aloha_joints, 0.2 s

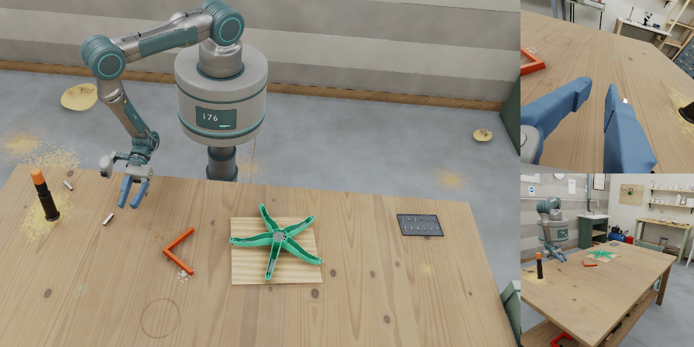R joints 50 86 114 141 84 -11, 464 -277 71, 93 -12 -36, -15 -99 -4, 26. Torso joints 368. Base. Camera 1497 188 1283, -71 -1 -70, -7 100 6
[0.881, 1.494, 1.994, 2.454, 1.470, -0.191, 0.29, 0.368, 0.000, 0.000, 0.000]

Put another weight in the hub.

[0.885, 1.521, 1.948, 2.562, 1.516, -0.220, 0.29, 0.368, 0.000, 0.000, 0.000]
